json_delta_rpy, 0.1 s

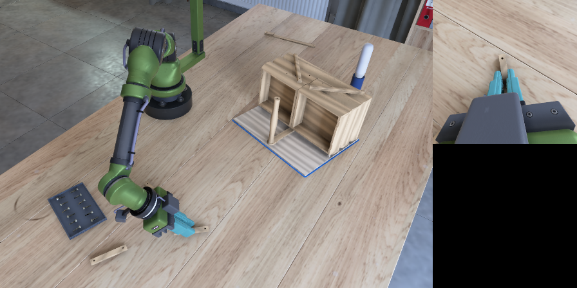R 371 -360 780, 46 41 -79, 67 -74 0, 12. Camera 708 -728 1533, -41 59 -69, 82 57 1

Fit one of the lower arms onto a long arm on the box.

{"arm": {"position": {"x": 0.0, "y": 0.0, "z": 4.5}, "grip": 0.09}}
